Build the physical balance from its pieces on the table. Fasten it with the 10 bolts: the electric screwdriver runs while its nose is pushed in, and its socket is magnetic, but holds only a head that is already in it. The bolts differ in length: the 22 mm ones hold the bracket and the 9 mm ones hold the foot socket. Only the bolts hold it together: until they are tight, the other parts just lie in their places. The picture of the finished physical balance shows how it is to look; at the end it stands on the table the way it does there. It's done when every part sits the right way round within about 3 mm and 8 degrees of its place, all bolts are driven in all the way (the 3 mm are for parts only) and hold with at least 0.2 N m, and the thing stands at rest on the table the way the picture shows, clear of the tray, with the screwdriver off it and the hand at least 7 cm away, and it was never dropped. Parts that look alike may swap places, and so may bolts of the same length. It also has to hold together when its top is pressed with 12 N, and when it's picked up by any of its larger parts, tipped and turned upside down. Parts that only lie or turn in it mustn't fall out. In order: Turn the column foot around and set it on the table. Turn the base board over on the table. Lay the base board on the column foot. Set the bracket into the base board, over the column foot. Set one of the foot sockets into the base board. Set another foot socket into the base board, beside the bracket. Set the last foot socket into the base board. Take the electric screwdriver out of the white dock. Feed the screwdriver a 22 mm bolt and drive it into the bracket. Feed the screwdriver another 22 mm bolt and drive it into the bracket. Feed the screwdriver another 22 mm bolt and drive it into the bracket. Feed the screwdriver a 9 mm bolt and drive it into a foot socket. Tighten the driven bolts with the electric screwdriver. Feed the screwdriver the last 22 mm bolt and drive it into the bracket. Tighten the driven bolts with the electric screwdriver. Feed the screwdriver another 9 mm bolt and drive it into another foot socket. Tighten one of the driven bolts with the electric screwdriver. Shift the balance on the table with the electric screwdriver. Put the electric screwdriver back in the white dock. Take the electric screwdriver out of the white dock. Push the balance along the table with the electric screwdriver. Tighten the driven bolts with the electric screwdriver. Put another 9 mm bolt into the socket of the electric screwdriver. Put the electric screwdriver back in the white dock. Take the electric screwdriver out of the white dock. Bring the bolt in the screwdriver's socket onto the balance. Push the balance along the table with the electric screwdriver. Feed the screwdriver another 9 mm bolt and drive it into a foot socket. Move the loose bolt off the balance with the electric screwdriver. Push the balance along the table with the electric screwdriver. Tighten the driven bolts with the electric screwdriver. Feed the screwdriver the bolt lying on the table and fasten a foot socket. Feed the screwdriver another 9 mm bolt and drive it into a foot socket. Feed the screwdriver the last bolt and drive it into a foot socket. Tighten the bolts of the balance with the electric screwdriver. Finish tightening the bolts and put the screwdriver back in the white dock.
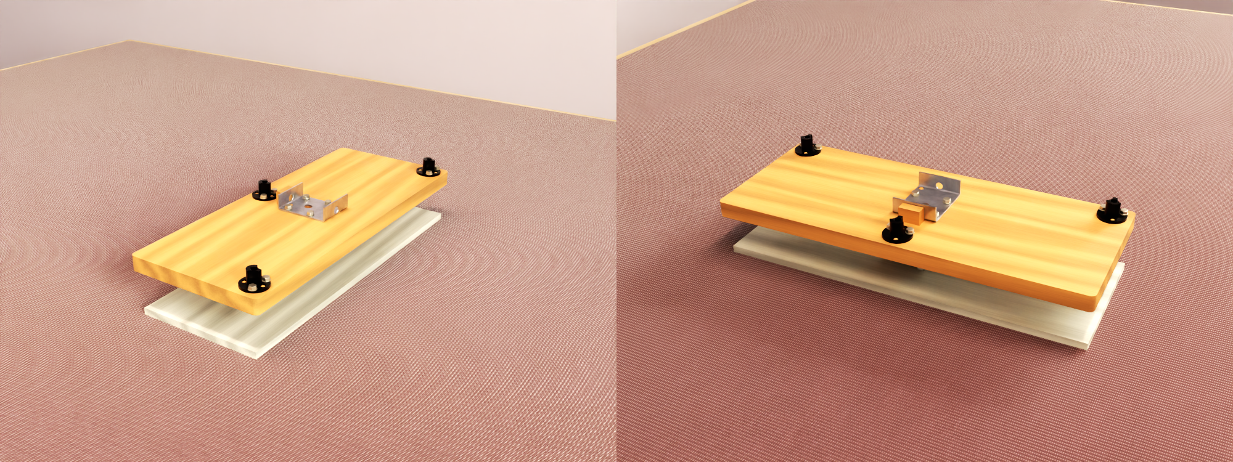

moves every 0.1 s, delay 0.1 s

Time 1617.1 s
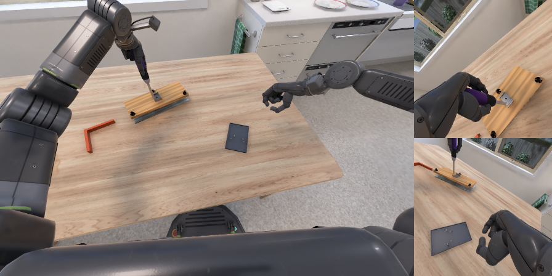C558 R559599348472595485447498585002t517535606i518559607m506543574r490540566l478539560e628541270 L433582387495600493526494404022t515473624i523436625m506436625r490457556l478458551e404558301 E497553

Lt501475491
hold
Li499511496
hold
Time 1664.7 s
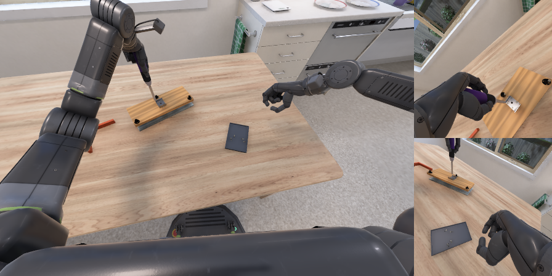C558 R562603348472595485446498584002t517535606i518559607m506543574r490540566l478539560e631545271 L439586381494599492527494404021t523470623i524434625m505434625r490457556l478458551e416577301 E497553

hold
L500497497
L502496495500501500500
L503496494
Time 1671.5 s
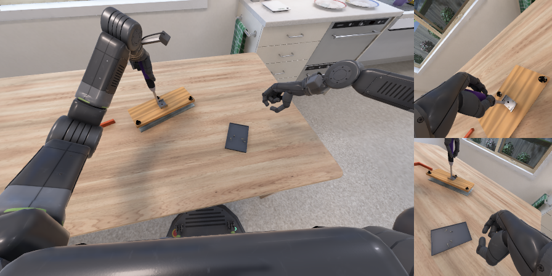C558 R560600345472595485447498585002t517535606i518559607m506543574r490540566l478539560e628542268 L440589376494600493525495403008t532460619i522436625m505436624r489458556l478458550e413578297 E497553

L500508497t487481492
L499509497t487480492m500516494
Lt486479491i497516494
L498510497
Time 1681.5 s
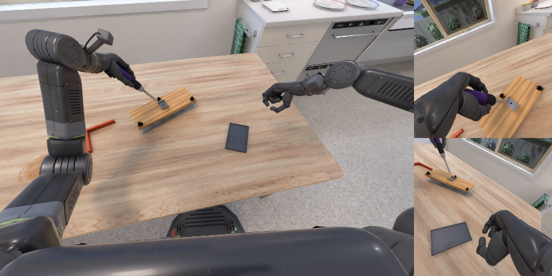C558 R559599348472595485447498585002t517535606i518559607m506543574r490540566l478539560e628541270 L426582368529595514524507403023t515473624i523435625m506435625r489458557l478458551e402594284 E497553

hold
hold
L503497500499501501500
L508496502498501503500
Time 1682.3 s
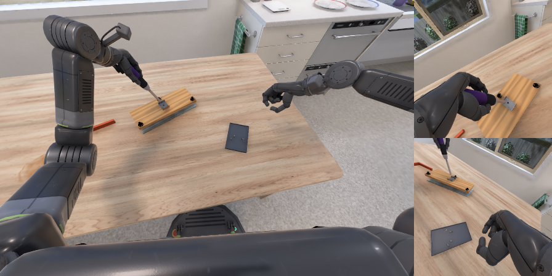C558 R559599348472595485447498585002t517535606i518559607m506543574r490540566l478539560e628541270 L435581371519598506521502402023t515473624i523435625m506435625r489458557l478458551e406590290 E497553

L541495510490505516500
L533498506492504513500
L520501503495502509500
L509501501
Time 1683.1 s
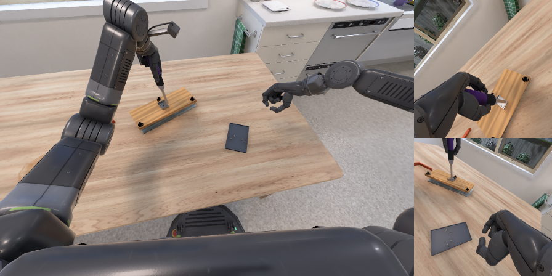C558 R559599348472595485447498585002t517535606i518559607m506543574r490540566l478539560e628541270 L451581374495599491515492402023t515473624i523435625m506435625r489458557l478458551e420578303 E497553

hold
hold
hold
hold
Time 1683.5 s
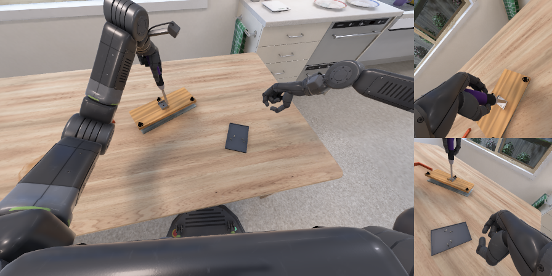C558 R559599348472595485447498585002t517535606i518559607m506543574r490540566l478539560e627541270 L451581374495599491515492402023t515473624i523435625m506435625r489458557l478458551e420578303 E497553

hold
hold
hold
hold
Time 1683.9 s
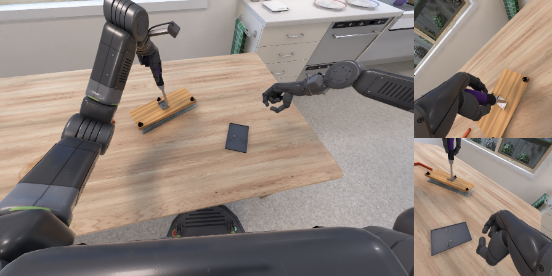C558 R559599348472595485447498585002t517535606i518559607m506543574r490540566l478539560e628541270 L451581374495599491515492402023t515473624i523435625m506435625r489458557l478458551e420578303 E497553

hold
hold
hold
hold
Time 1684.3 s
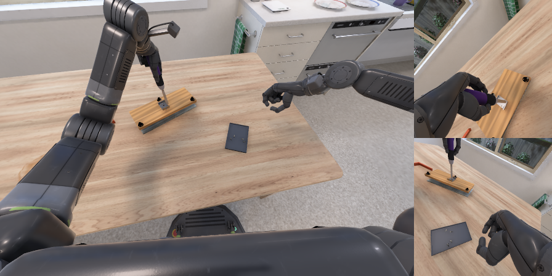C558 R559599348472595485447498585002t517535606i518559607m506543574r490540566l478539560e628541270 L451581374495599491515492402023t515473624i523435625m506435625r489458557l478458551e420578303 E497553

hold
hold
hold
hold
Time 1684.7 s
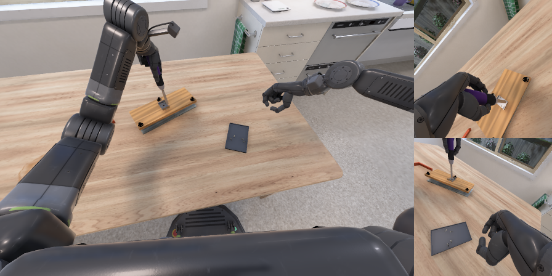C558 R559599348472595485447498585002t517535606i518559607m506543574r490540566l478539560e628541270 L451581374495599491515492402023t515473624i523435625m506435625r489458557l478458551e420578303 E497553

hold
hold
hold
hold
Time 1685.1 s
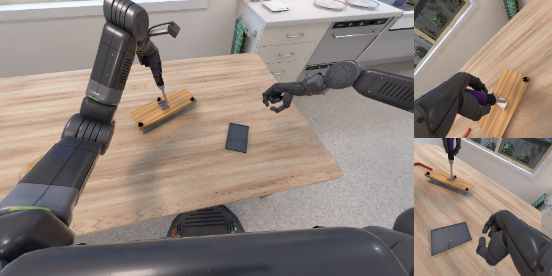C558 R559599348472595485447498585002t517535606i518559607m506543574r490540566l478539560e628541270 L451581374495599491515492402023t515473624i523435625m506435625r489458557l478458551e420578303 E497553

hold
hold
hold
hold
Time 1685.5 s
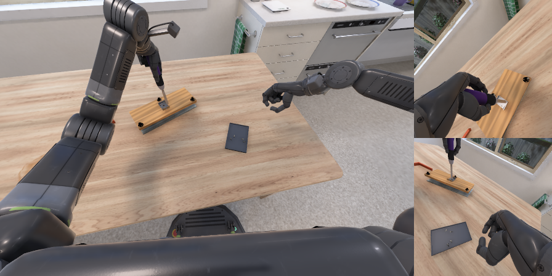C558 R559599348472595485447498585002t517535606i518559607m506543574r490540566l478539560e628541270 L451581374495599491515492402023t515473624i523435625m506435625r489458557l478458551e420578303 E497553

hold
hold
Lt501477492
hold
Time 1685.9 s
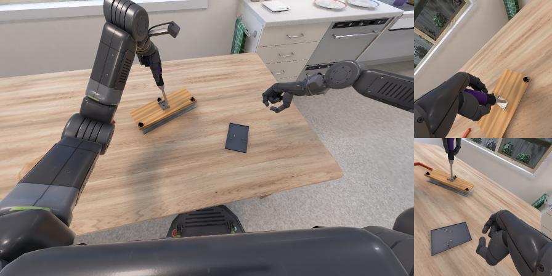C558 R559599348472595485447498585002t517535606i518559607m506543574r490540566l478539560e628541270 L451581374495599491515492402023t515473624i523435625m506435625r489458557l478458551e420578303 E497553

hold
hold
L498498500
L497498502
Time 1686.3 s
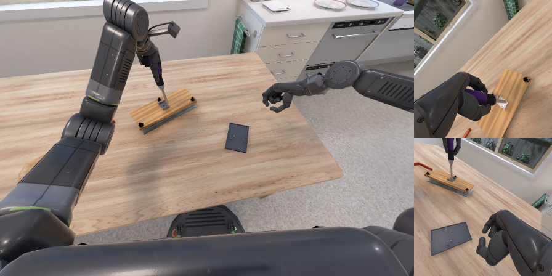C558 R559599348472595485447498585002t517535606i518559607m506543574r490540566l478539560e628541270 L451581374495599491515492402023t515473624i523435625m506435625r489458557l478458551e420578303 E497553

L496498503
L497498502
L498498501r500499498
hold
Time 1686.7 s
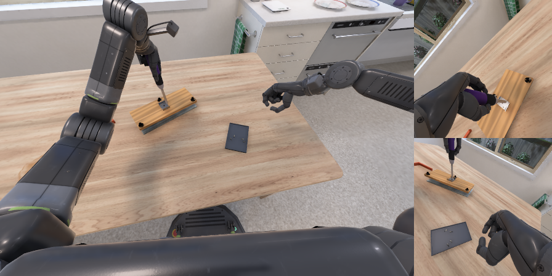C558 R559599348472595485447498585002t517535606i518559607m506543574r490540566l478539560e628541270 L450581376496599491515492402023t515473624i523435625m506435625r489458557l478458551e420577303 E497553

hold
hold
hold
hold
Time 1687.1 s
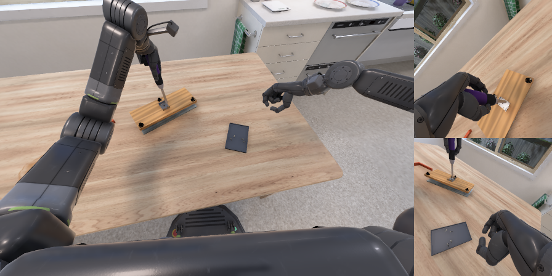C558 R559599348472595485447498585002t517535606i518559607m506543574r490540566l478539560e628541270 L450581376495599491515492402023t515473624i523435625m506435625r489458557l478458551e420577303 E497553

hold
hold
hold
hold
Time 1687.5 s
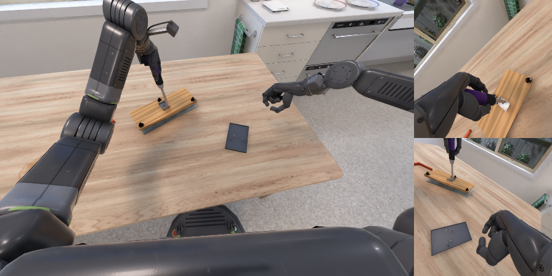C558 R559599348472595485447498585002t517535606i518559607m506543574r490540566l478539560e628541270 L450581376495599491515492402023t515473624i523435625m506435625r489458557l478458551e420577303 E497553

hold
hold
hold
hold
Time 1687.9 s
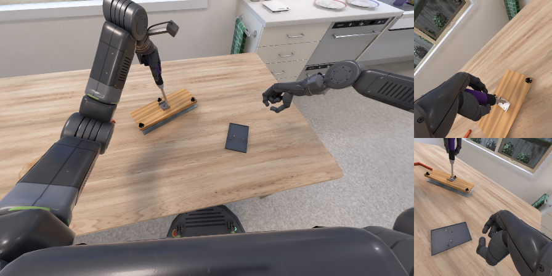C558 R559599348472595485447498585002t517535606i518559607m506543574r490540566l478539560e628541270 L450581376495599491515492402023t515473624i523435625m506435625r489458557l478458551e420577303 E497553

hold
hold
L499501499
L499503499
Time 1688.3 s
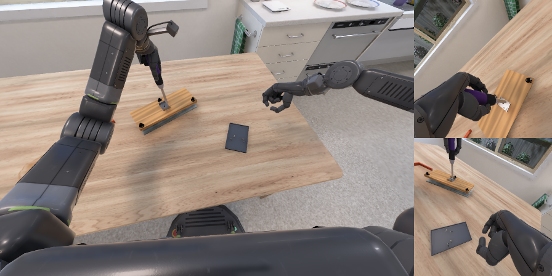C558 R559599348472595485447498585002t517535606i518559607m506543574r490540566l478539560e628541270 L450581376495599491515492402023t515473624i523435625m506435625r489458557l478458551e420577303 E497553

L499506498
L499507498
L499506499
L499504499
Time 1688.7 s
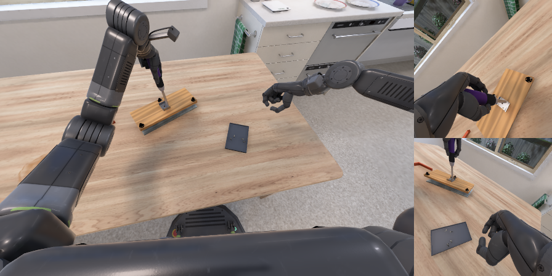C558 R559599348472595485447498585002t517535606i518559607m506543574r490540566l478539560e628541270 L450584376495599491515492402023t515473624i523435625m506435625r489458557l478458551e420579302 E497553

L499502499
L499501499
hold
L499499499
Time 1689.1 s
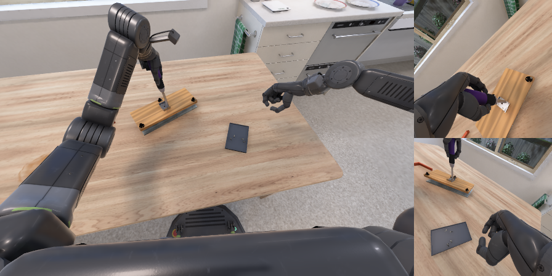C558 R559599348472595485447498585002t517535606i518559607m506543574r490540566l478539560e628541270 L450586376495600491515492401023t515473624i523435625m506435625r489458557l478458551e420580302 E497553

hold
hold
hold
L499501499t502471489i499515495m499514494
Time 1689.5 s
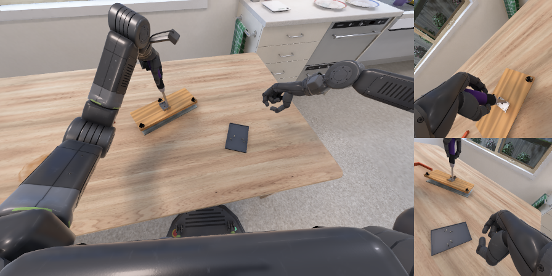C558 R559599348472595485447498585002t517535606i518559607m506543574r490540566l478539560e627541270 L450586376496600491515492401023t515473624i523435625m506435625r489458557l478458551e420580302 E497553

L499506499t502469489m499515494
L499510498t502469488i498515495
L499511498
L499511498
